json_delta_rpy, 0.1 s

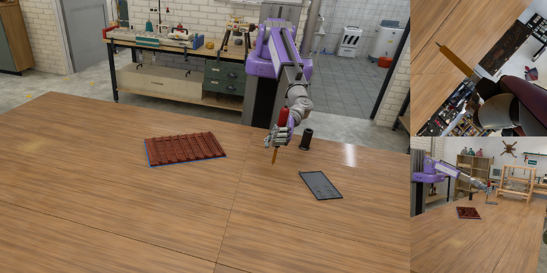R 769 36 165, 47 -88 -10, 86 48 -20, 0, tips 36 64 103, 19 31 74, 5 29 74, -8 26 68, -20 28 66. Base. Camera 1623 38 663, -83 -20 -52, -27 96 5

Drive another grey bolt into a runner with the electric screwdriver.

{"arm": {"position": {"x": 1.1, "y": -21.3, "z": 2.2}, "rotation": {"roll": 0.2, "pitch": -0.1, "yaw": -3.1}}}
